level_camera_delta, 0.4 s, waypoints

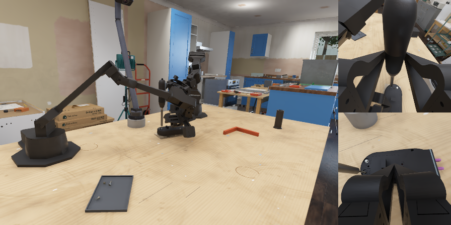R 27 287 922, -34 69 64, 88 0 47, 0. L -24 128 873, -78 41 -47, -56 -14 82, 32. Camera 337, 1 23 97, 100 -4 0

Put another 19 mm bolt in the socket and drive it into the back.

R500500499499499499501 L500504500500500500490
